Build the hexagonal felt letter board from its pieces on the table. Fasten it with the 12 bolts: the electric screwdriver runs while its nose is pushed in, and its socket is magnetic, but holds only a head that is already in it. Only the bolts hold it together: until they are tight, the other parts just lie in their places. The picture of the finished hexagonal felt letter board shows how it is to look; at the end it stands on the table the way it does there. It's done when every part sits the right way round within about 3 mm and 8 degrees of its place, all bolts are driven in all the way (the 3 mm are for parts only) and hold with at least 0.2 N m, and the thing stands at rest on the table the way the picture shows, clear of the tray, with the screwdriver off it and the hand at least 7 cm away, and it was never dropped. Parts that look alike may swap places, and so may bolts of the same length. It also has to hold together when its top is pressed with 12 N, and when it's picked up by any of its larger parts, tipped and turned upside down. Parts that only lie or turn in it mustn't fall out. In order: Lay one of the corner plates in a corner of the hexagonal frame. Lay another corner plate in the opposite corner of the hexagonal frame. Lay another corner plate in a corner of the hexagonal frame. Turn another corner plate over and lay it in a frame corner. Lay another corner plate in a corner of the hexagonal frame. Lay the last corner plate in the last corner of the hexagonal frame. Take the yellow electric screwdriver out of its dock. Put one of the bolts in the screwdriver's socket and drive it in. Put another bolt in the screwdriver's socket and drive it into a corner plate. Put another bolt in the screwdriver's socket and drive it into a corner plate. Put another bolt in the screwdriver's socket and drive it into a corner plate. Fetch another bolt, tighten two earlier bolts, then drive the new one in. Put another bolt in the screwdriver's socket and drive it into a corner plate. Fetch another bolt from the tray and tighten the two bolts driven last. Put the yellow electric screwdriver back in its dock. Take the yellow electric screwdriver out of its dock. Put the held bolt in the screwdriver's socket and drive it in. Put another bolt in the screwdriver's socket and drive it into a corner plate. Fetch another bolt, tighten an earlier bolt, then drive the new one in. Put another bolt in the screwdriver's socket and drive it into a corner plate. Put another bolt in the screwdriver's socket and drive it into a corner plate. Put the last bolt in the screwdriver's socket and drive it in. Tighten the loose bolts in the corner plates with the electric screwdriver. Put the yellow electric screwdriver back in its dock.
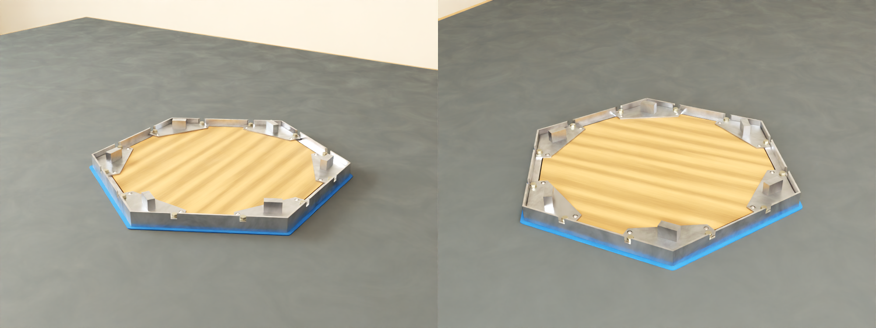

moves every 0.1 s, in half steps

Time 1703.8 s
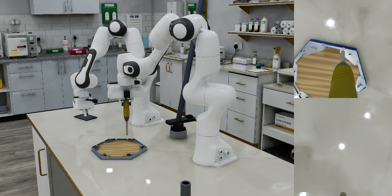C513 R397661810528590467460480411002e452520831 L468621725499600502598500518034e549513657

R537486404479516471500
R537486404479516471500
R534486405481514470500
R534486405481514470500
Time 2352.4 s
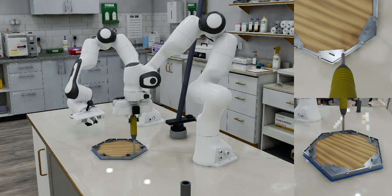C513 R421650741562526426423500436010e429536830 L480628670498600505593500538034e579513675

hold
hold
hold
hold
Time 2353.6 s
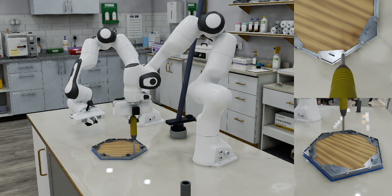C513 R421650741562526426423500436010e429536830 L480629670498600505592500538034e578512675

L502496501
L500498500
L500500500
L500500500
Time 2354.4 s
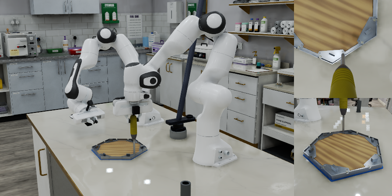C513 R421650741562526426423500436010e429536830 L480628670498600505593500538034e579513675

hold
hold
hold
hold
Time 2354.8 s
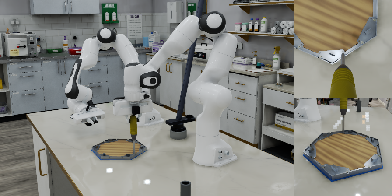C513 R421650741562526426423500436010e429536830 L480628670498600505593500538034e579513675

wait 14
L500506500
L500512500
L501508498
L503498499
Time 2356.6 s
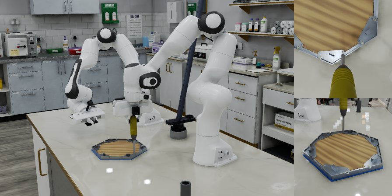C513 R421650741562526426423500436010e430536830 L480629670498600505592500538034e578512675

L503496499
L502498501
hold
L500500500
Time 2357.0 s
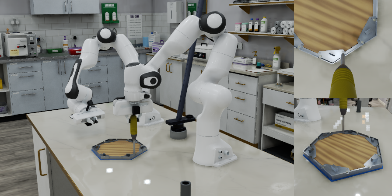C513 R421650741562526426423500436010e429536830 L480628670498600505593500538034e579513675

hold
hold
hold
hold
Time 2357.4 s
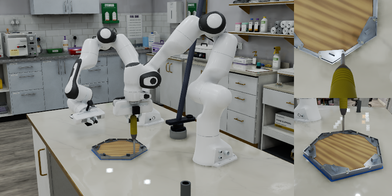C513 R421650741562526426423500436010e429536830 L480628670498600506593500538034e579513675

hold
hold
hold
hold
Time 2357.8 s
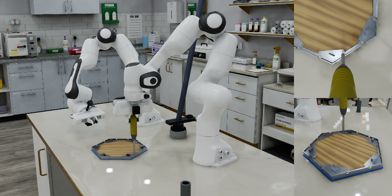C513 R421650741562526426423500436010e429536830 L480628670498600505593500538034e579513675

hold
hold
hold
hold
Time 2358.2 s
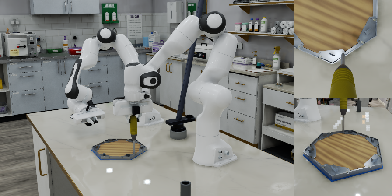C513 R421650741562526426423500436010e429536830 L480628670498600506593500538034e579513675

hold
hold
hold
hold
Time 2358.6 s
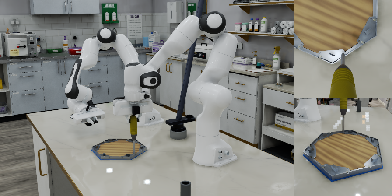C513 R421650741562526426423500436010e429536830 L480628670498600506593500538034e579513675

hold
hold
hold
hold
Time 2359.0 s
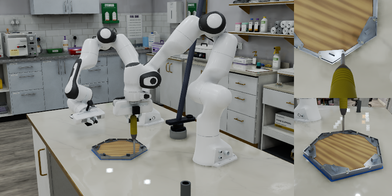C513 R421650741562526426423500436010e429536830 L480628670498600506593500538034e579513675

hold
hold
L500502500
L500506500
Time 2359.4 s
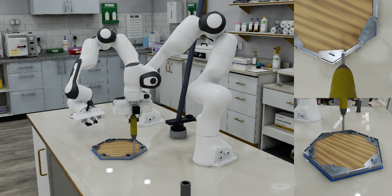C513 R421650741562526426423500436010e429536830 L480628670498600505593500538034e579513675

L500510500
L500510500
L500504500
L501496498
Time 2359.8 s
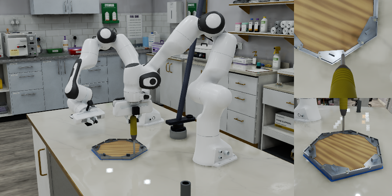C513 R421650741562526426423500436010e429536830 L480629670498600505593500538034e578512675

L500496500
L502500501
L500498500
hold
